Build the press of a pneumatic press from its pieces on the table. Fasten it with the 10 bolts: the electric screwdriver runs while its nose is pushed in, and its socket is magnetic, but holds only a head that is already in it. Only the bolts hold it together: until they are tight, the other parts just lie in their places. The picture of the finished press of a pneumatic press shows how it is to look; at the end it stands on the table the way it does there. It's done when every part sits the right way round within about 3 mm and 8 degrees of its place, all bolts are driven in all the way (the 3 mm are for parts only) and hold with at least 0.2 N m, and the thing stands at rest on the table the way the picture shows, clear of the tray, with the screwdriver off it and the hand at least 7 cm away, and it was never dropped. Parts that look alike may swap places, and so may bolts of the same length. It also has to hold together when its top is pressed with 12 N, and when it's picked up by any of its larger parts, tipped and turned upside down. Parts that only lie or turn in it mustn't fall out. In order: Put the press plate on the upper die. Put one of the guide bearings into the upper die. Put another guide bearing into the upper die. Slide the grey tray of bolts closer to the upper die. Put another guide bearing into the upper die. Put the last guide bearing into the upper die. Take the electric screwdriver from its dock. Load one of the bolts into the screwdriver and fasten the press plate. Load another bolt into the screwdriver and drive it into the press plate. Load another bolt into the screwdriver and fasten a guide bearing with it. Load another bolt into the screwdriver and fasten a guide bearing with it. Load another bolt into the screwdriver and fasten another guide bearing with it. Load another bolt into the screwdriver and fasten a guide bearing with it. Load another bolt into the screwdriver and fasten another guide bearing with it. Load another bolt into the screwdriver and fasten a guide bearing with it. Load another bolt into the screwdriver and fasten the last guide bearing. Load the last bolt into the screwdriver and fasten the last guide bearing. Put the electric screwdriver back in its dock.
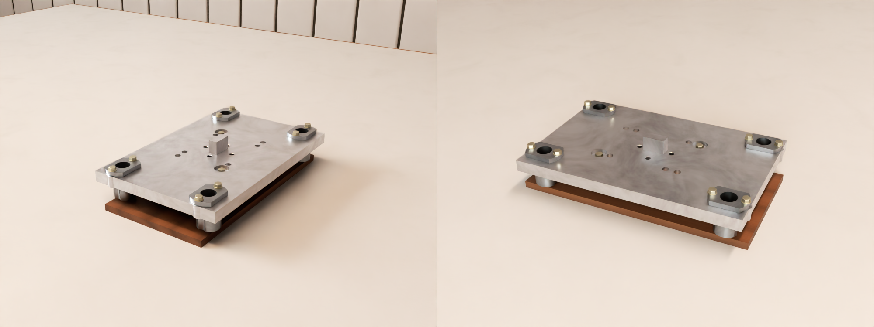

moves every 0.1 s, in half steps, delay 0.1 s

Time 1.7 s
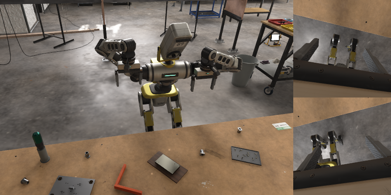C535 R480651502500600500402500478110e439621556 L582663514500600500403500478110e634641551

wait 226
R500498500 L500498500
R500490500 L500490500
R500476500e500476500 L500476500e500476500
R500462500e497458500 L500462500e503458500
R500450500e494444500 L500450500e504446499
R500444500e496440498 L500444500e503442497
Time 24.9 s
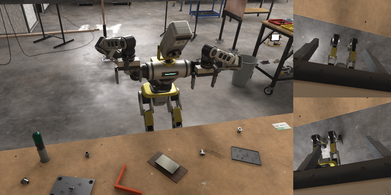C535 R480645502500600500402500478110e440614556 L582657514500600500402500478110e633634552

R500438500e496432498 L500438500e503436497
R500436500e493426498 L500436500e505432496
R500438500e489424496 L500438500e508432494
R500444500e483426496 L500444500e511436491
R500454500e479434494 L500452500e512444490
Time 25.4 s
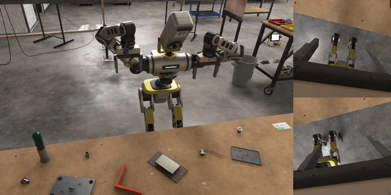C535 R480629502500600500402500478110e442602557 L582642514500600500403500478110e632621553

R500466500e479444494 L500466500e514456488
R500482500e479458494 L499482498e514472488
Re482476494
R502500499 L500500500
hold
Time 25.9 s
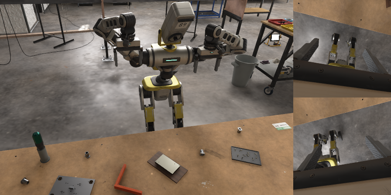C535 R480622502500600500402500478110e439592556 L582634514500600500403500478110e634611552

hold
hold
hold
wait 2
B500500498
R494500502 L496500498 B500500493
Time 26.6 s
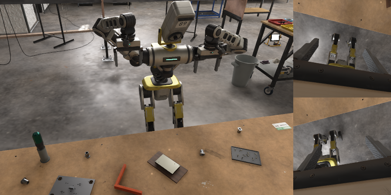C535 R480622502500600500402500478110e439592556 L582634514500600500402500478110e634611552

R487500506500504500500 L490500495500504500500 B500500485
R481500511500506500500 L482500492500506500500 B500500477
R478500514500506500500 L477500491500506500500 B500500469
R476500515500506500500 L477500491500506500500 B500500462
R476500515500508500500 L477500491500508500500 B500500454
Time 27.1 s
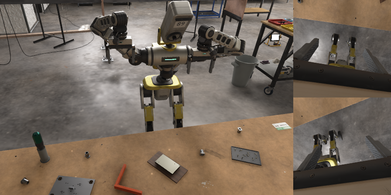C535 R468622509500600500401500490110e434593564 L570634509500600500401500489110e627611544

R477500517500508500500 L478498493500508500500 B500500448
R479500518500506500500 L476498494500506500500 B500500442
R482498518500506500500 L479500497500506500500 B500500436
R485498516500506500500 L480500498500506500500 B500500431
R487500516 L483500499 B500500427
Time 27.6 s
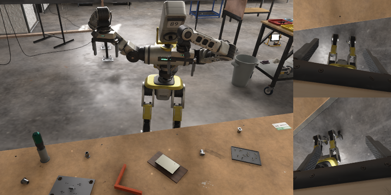C535 R443622534500600500402500521110e424597597 L540634503500600501402500520110e602610522

R490500516500504500500 L483500499498504501500 B500500423
R492500515500504500500 L486500499498504501500 B500500420
R493500511500504500500 L489500502500504500500 B500500418
R495500510 L491500502 B500500416
R497498508501502502500 L494500502500502500500 B500500416
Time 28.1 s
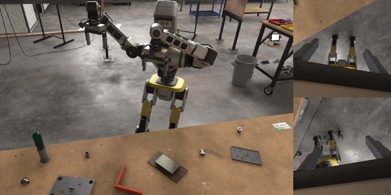C535 R425622569500600499414501551110e426599634 L507634507500600500414500551110e572610506

B500500416
B500500417
B500500418
R502500496 L502500499 B500500421
R502500493500498500500 L506500498500498500500 B500500424
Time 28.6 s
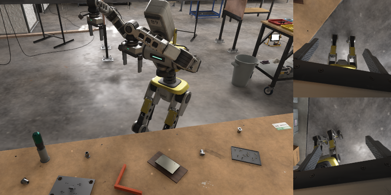C535 R420622605500600500434500575110e440599666 L478634521500600500434500575110e540610500

R501500489 L509500495 B500500428
R500500487500496500500 L509500492500496500500 B500500432
R498500486 L511500491500496500500 B500500437
R499500483500496500500 L512500490500496500500 B500500443
R496500480500494500500 L512500487500496500500 B500500450
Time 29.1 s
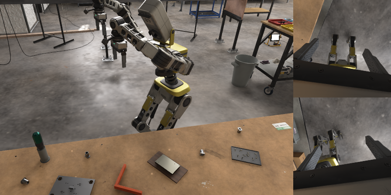C535 R423622630500600500452500588110e458597685 L462634536500600500452500588110e517611500

R496498477500494500500 L513500484500494500500 B500500457
R495500475500494500500 L514500483500494500500 B500500464
R494500474500494500500 L515500484500494500500 B500500471
R494500474500494500500 L514498483500492500500 B500500479
R492500472500494500500 L516500481500492500500 B500500487
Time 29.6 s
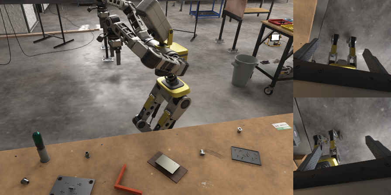C535 R425622638500600500458500591110e467594690 L457634541500600500458500591110e507611500

R492500472500492500500 L517500480500494500500
R492500472500492500500 L516500481500494500500 B505500499
R495500478500494500500 L513500484500494500500 B515500500
R494500487 L505500490 B526500500
R494502492 L498502494 B536500500
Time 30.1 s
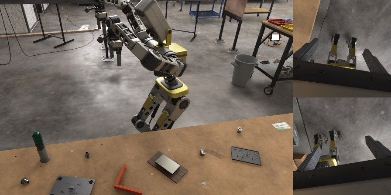C535 R421622632500600500454500589110e463592685 L457634536500600500454500589110e507612496

B544500500
B552500499
B559500499
L499502498 B564500500
B567500500
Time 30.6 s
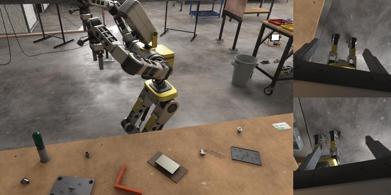C535 R396622619500600500454500589110e441592673 L433634523500600500454500589110e486612484

B568500500
B568500500
B566500500
B563500500
L501498502 B557500500
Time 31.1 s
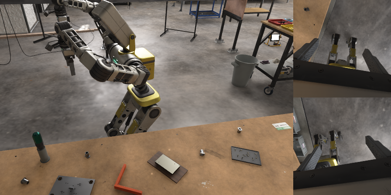C535 R361622600500600500454500589110e403592654 L398634505500600500454500589110e447612464

B551500499
B543500499
B534500500
B524500500
B514500500
